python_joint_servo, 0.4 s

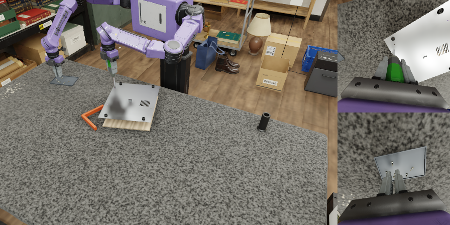R joints 102 52 42 76 -53 -63 6, 549 -417 47, 3 1 -100, -43 90 0, 12. L joints 74 17 105 94 -60 -126 108, 465 -6 194, -1 0 -100, 18 98 0, 33. Torso joints 763. Base. Camera 1252 940 919, -62 -45 -65, -60 80 1
right.servo_j([1.782, 0.911, 0.735, 1.326, -0.926, -1.095, 0.097])
right.gripper.move(0.012)
left.servo_j([1.292, 0.293, 1.831, 1.635, -1.046, -2.199, 1.886])
left.gripper.move(0.033)
torso.move(0.763)
base.move(0.000, 0.000, 0.000)

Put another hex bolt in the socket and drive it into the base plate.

right.servo_j([1.781, 0.910, 0.736, 1.324, -0.925, -1.096, 0.096])
left.servo_j([1.286, 0.292, 1.831, 1.630, -1.052, -2.195, 1.880])
left.gripper.move(0.023)
